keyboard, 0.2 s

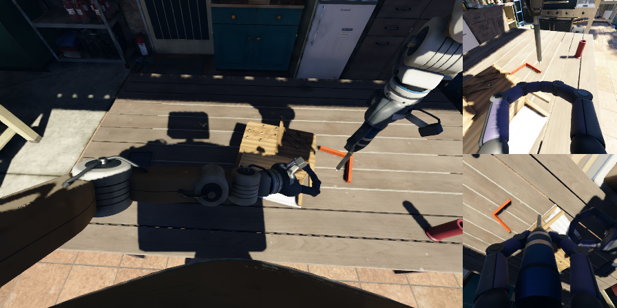R 310 378 293, 0 100 0, -87 0 -49, 22, tips 0 -21 145, 0 18 146. L 232 475 260, 87 37 32, 34 0 -94, 0, tips 0 5 130, 0 -4 130. Base. Head 0 55. Camera 688, 0 82 57, 100 0 0

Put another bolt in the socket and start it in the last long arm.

R> d1 s1 x15 L> d1 B 6 -31 6.0
